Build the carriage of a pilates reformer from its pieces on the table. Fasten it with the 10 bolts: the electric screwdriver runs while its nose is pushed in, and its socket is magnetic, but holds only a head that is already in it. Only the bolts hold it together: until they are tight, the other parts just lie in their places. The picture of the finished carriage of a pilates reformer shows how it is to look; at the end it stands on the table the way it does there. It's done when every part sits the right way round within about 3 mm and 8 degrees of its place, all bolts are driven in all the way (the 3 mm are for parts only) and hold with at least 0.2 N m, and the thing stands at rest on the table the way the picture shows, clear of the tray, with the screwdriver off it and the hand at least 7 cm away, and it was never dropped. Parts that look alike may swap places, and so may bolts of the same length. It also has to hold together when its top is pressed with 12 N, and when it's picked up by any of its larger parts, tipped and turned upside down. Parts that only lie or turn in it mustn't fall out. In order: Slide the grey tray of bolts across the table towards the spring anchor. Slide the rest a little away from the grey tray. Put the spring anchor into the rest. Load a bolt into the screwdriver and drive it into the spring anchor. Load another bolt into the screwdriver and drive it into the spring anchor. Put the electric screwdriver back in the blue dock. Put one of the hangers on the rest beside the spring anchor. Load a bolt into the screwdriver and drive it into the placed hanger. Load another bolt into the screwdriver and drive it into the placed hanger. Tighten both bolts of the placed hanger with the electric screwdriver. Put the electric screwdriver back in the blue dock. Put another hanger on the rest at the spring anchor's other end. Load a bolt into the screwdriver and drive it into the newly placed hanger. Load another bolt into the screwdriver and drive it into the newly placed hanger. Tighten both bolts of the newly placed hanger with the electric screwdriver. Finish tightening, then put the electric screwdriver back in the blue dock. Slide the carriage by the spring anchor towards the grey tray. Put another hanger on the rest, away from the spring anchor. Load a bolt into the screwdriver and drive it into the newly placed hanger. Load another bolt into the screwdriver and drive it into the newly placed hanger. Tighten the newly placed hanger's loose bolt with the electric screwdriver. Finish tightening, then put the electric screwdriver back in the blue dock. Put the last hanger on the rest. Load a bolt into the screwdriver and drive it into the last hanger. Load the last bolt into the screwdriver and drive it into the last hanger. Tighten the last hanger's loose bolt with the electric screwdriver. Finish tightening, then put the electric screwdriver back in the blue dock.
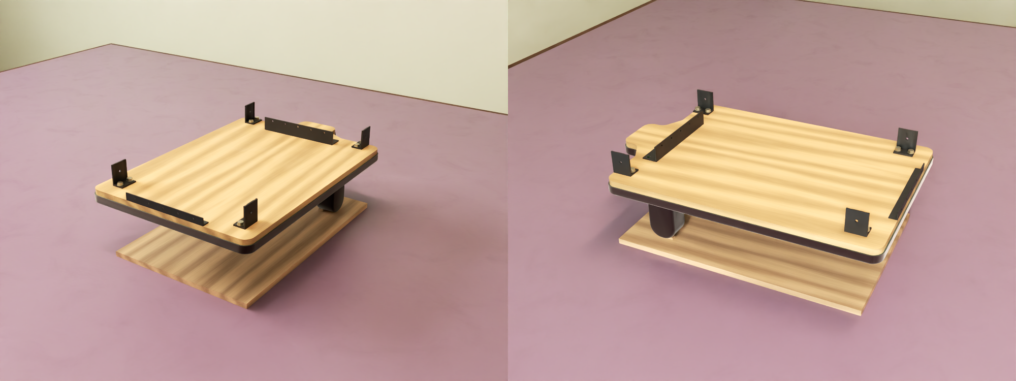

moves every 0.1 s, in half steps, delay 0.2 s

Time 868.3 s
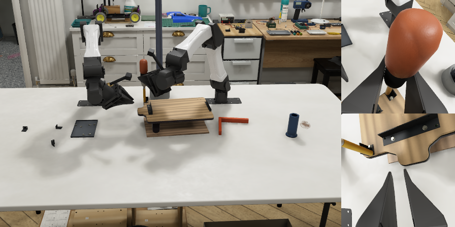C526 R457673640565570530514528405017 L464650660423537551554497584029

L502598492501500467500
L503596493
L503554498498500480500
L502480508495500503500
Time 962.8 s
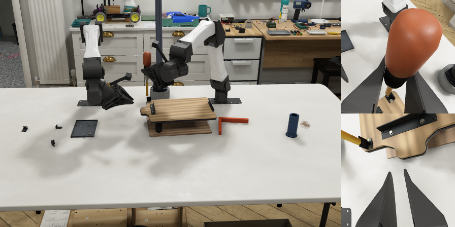C526 R456673639565570530514528405017 L468643660421537549553501585029

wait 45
R493492511493498500500 L498468497
R497484514486496492500 L498474497506500510500
R498476524476492486500 L496478498
R495468543462484479500 L496478498507500508500
R494464560447476473500
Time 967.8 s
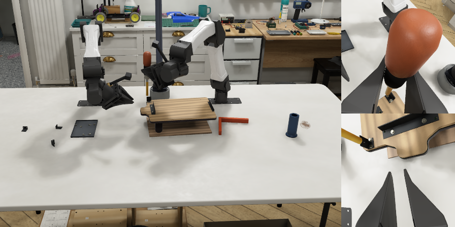C526 R456673640565570530515527405017 L468642660421537549553501585029

R490462578432468468500
R491470591422462467500 L497482495509500507500
R490480597417460466500 L495492491512498505500
R489492595416458468500 L493500488514498503500
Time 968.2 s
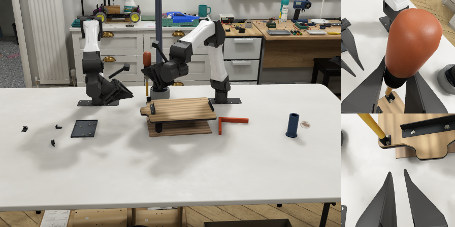C526 R455669652569569522528503404017 L468642660421537549553500585029

R487502584420460471500 L492510486515498502500
R489506567429464475500 L491514485517500501500
R492508549441472479500 L490514487515500502500
R497506530456478484500 L490510487515500502500
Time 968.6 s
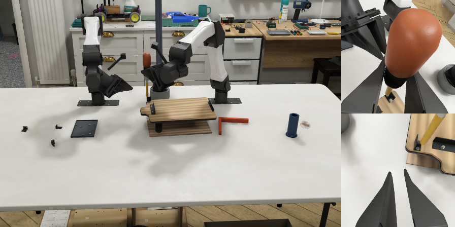C526 R453668666574566513543468415017 L467645659422537550553497585029

R499504514470486488500 L492500491
L495492491
hold
L496484493
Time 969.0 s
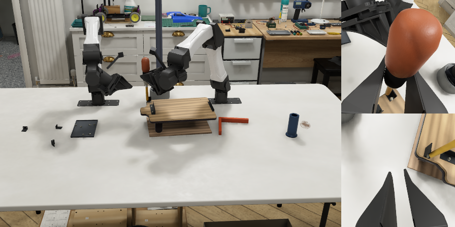C526 R452669670576564509548455425017 L467649658423537551553493585029

hold
hold
hold
hold
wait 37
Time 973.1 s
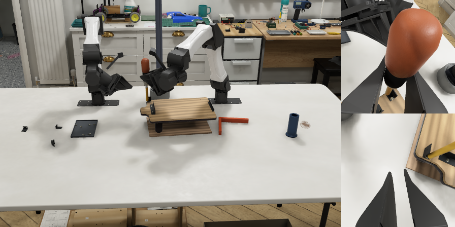C526 R452670670576564509548453426017 L467649658423537552553493585029

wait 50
L495480496
L497476499507500512500
L499474503505502513500
L501474506503504517500
L503472510501506518500
L506472510500508519500
L506472510501508521500
L506472510
L502472508504506519500
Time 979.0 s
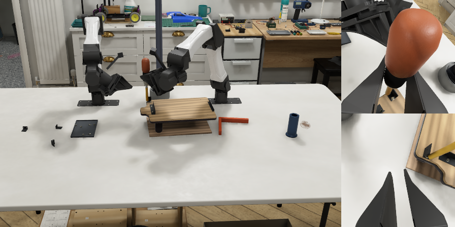C526 R452670670576564509548453426017 L467649659423537552554495584029

L500476504505504516500
hold
L497478499
L497480499
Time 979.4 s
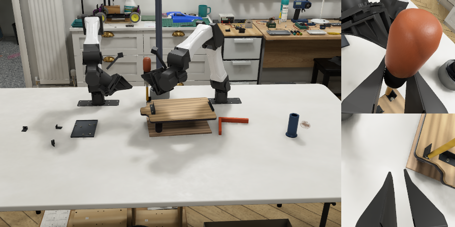C526 R452670670576564509548453426017 L468649660424537553557499582029

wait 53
R501496495503502501500 L496480498509500511500
R502496485514506508500 L495482496510498508500
R506492464530512512500 L495482496509498507500
R512490442545520517500 L495482496510498506500
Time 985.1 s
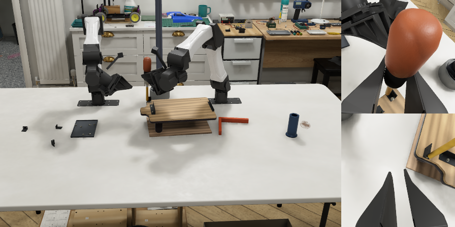C526 R452670670576564509548453426017 L468649660423537553557500582029

R516492421558530524500 L495482496512498505500
R520498412567536527500 L495482496512498505500
R523508405575542532500 L494484494512498505500
R526518403579544535500 L494486494512498505500
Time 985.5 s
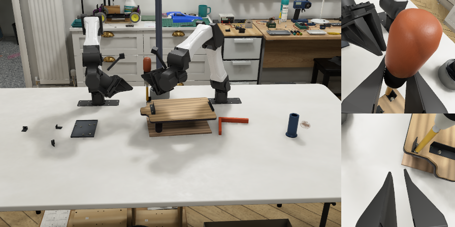C526 R454668662574566514544469416017 L468649660424537553557499582029

R525528409577544536500 L493488492514498503500
R520534421573540536500 L493490492
R514532438561534532500 L493490492
R510528454549528527500
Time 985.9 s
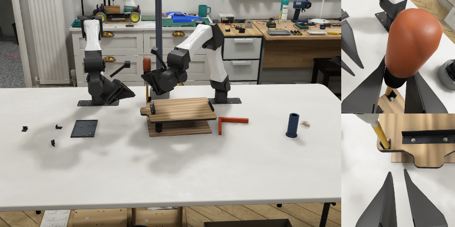C526 R458670647569568523529503404017 L468649660424537553556498583029

R506520475536520521500
hold
hold
hold
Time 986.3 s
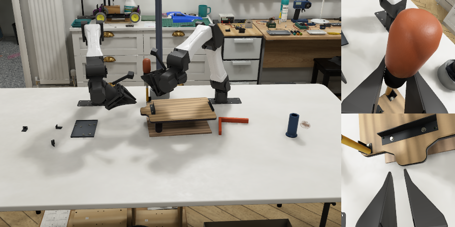C526 R460673640566569529515525404017 L467650660424537553556497583029

hold
hold
hold
hold
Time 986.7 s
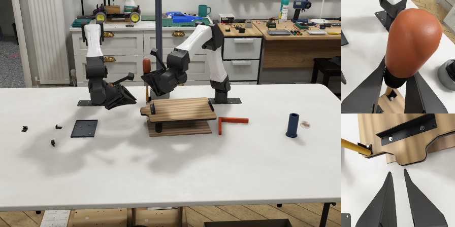C526 R460673640566569530513528405017 L467650660424537553556496583029

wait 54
L499468498506498510500
L502450503504500514500
L503444505503500517500
L504442507
L502442508501500518500
L502440508
hold
hold
L504440507
hold
hold
hold
hold
hold
hold
hold
hold
hold
hold
hold
hold
hold
hold
hold
hold
hold
hold
L502440508
hold
hold
hold
hold
hold
hold
hold
hold
hold
hold
hold
hold
hold
hold
hold
hold
hold
hold
hold
hold
hold
L504440507503498517500
hold
hold
hold
hold
hold
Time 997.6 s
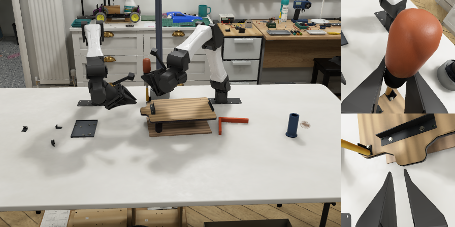C526 R460673640565570530513528405017 L468649660424536553556496583029

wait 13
L501448506503500517500
L499466503506500515500
L498474501507500512500
L499476503506502515500
L500474504505502516500
L501472506503504517500
L501472506503504517500
L500474504
hold
L498476501508502514500
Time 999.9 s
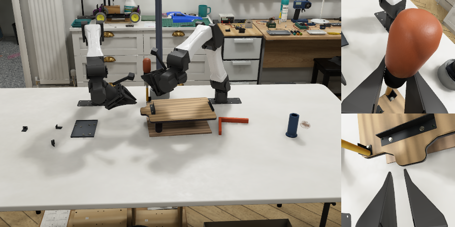C526 R460673640565570530513528405017 L468649660424536554557498582029

hold
hold
hold
L497478499
hold
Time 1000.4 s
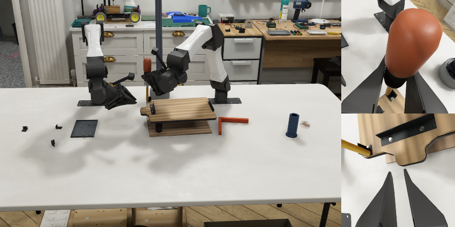C526 R460673640565570530513528405017 L468649661424536554558500582029

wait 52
L497474499509500511500
L497468499506498510500
hold
L499468498
L499468498507498508500
hold
hold
hold
hold
hold
hold
hold
hold
hold
hold
hold
hold
hold
L497468499
hold
hold
hold
hold
hold
hold
hold
hold
hold
hold
hold
hold
hold
hold
hold
hold
hold
hold
hold
hold
hold
hold
hold
hold
hold
hold
hold
hold
hold
hold
hold
hold
hold
hold
hold
hold
hold
hold
hold
L500466500
hold
hold
hold
L497468499507498508500
hold
hold
hold
hold
hold
hold
hold
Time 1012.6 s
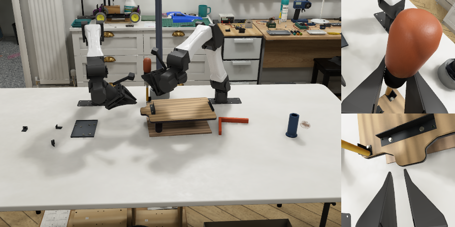C526 R460673639565570530514528405017 L468649660424536554557498582029

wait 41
L497476499507498508500
L495492496508498505500
L494506494508500502500
L496516493508500498500
L496530493507500491500
L499546494503500486500
L501562495501500478500
L505582492500500472500
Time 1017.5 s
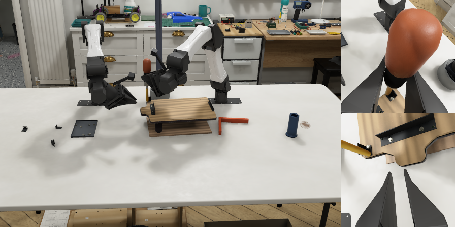C526 R460673639565570530514528405017 L468651660424536554557497582029

L505576492
L504544495499500482500
L504508500499500494500
L504476502499500505500
L504458502498500513500
L503454505497500514500
L503454505
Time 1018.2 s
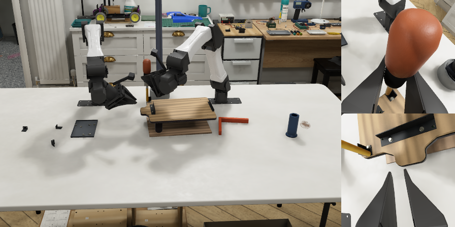C526 R460673639565570530514528405017 L468650660424536554557496582029

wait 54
L501472502501500509500
L500492496505500504500
L499506494507500500500
L498518492507500496500
L499536494506500490500
L500558493500500481500
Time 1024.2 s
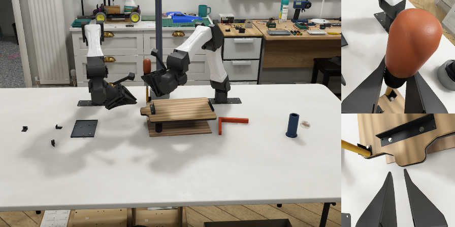C526 R460673639565570530514528405017 L468650660424535554557496582029

L502580492501502474500
L505600492498502466500
L506580494500502472500
L502538496498500485500
L502500499496500498500
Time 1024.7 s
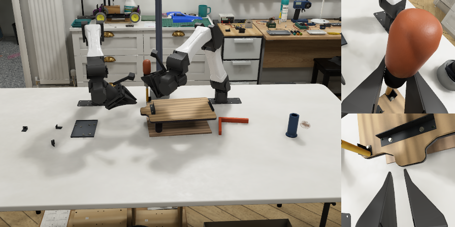C526 R460673639565570530514528405017 L468652659424536555557495582029

L504466502497500511500
L505452504497500514500
L505450504495500515500
L503450505
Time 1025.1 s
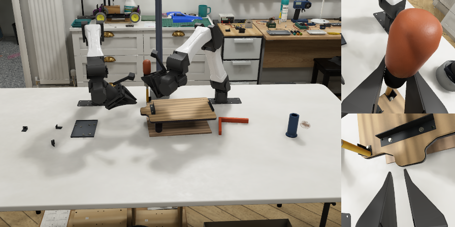C526 R460673639565570530514528405017 L468651659424535555557494582029

L503450505495500515500
hold
hold
hold
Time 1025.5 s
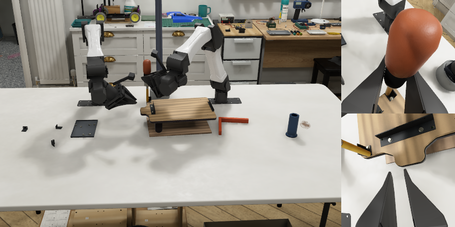C526 R460673639565570530514528405017 L468650659424534555557495582029

hold
hold
hold
hold
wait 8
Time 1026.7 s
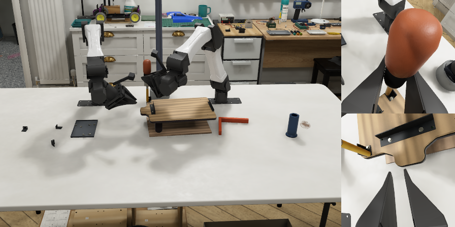C526 R460673639565570530514528405017 L468650659424534555557495582029

hold
hold
hold
hold
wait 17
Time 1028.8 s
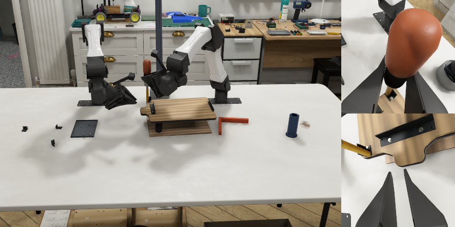C526 R460673639565570530514528405017 L468650659424534555557495582029

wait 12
L503456505497500514500
L501462506497500511500
L501466509
L501466513496500509500
L501466518493500509500
L501466521491500508500
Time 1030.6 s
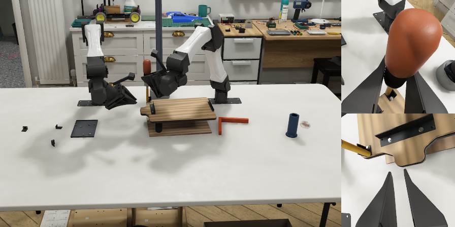C526 R460673639565570530514528405017 L468650660424534555557495582029

L503466524489500509500
L501466525488500507500
L502466522
L501466521492500507500
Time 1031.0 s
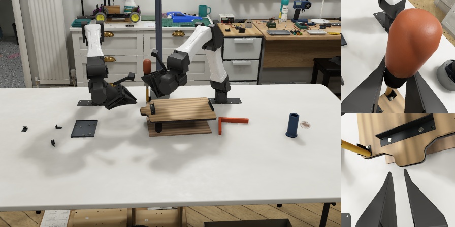C526 R460673639565570530514528405017 L468650661424536554557497582029

L503490512497500499500
L502530499502500487500
L503560493504500479500
L504580491504500472500
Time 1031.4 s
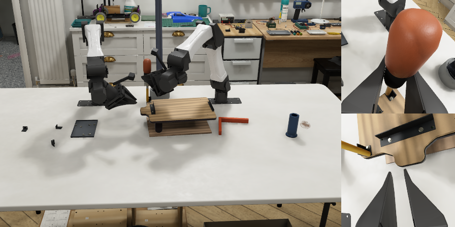C526 R460673639565570530514528405017 L468651662424538553557499582029

L506588490505500469500
hold
L505544497501500483500
L504478502496500505490
L504448507492500514490
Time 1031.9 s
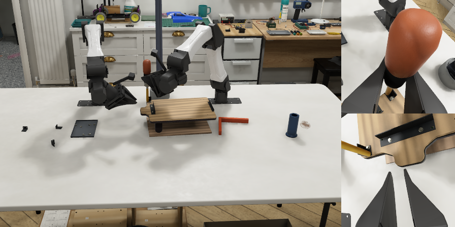C526 R460673639565570530514528405017 L468652661424537554557497582029

L503444510492500514490
L503450510491500512490
hold
L505452509
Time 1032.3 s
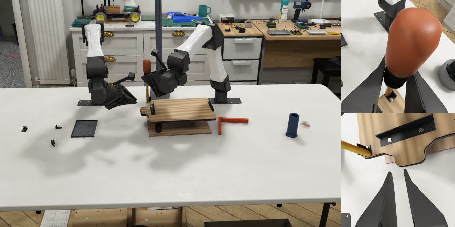C526 R460673639565570530514528405017 L468650661424536554557498582029

hold
hold
hold
hold
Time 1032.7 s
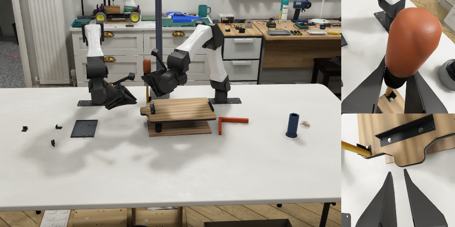C526 R460673639565570530514528405017 L468650661423536553557499582029

hold
hold
hold
hold
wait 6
